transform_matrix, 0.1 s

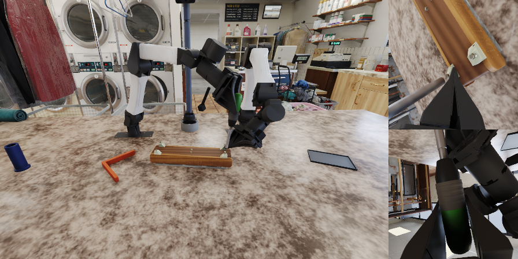R 367 152 982, 53 67 -52, -82 57 -10, 33. L 349 136 837, 27 -69 -68, -24 63 -74, 0. Camera 922 -11 1167, -91 4 -41, 5 100 -1
right matrix: -0.231 -0.815 0.531 0.367 -0.477 0.571 0.668 0.152 -0.848 -0.099 -0.521 0.982; gripper: 0.033
left matrix: -0.932 -0.241 0.271 0.349 -0.363 0.631 -0.685 0.136 -0.006 -0.737 -0.676 0.837; gripper: 0.000

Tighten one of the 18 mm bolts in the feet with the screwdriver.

right matrix: -0.221 -0.814 0.536 0.369 -0.471 0.571 0.672 0.153 -0.854 -0.104 -0.510 0.982; gripper: 0.023
left matrix: -0.932 -0.243 0.270 0.349 -0.363 0.632 -0.685 0.136 -0.004 -0.736 -0.677 0.837
